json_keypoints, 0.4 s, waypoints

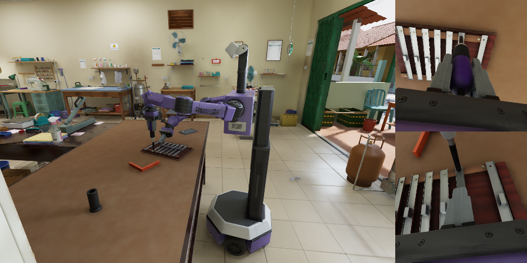R 584 175 56, 13 84 -53, 99 -15 0, 0. L 594 258 183, 0 -1 -100, 97 -23 0, 30. Base. Camera -65 1325 581, 29 -90 -33, -95 -30 0
{"right": {"points": [568.8, 74.5, 119.1, 574.0, 176.9, 55.9, 593.8, 173.9, 55.9]}, "left": {"points": [593.7, 259.0, 303.3, 618.6, 252.3, 183.5, 569.5, 264.1, 183.2]}, "base": [0.0, 0.0, 0.000]}

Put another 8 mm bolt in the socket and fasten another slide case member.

{"right": {"points": [568.5, 74.2, 119.7, 573.7, 176.6, 56.5, 593.5, 173.7, 56.5]}, "left": {"points": [593.2, 259.1, 299.2, 603.4, 255.9, 179.3, 584.0, 260.6, 179.2]}}
